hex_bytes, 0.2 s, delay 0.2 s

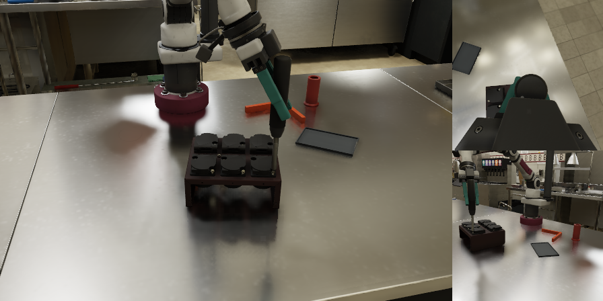R 107 308 672, 48 87 -11, -20 -2 -98, 30. Camera 531, 0 51 86, 100 -1 0

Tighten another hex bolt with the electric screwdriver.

7F47FE811800800800FE2
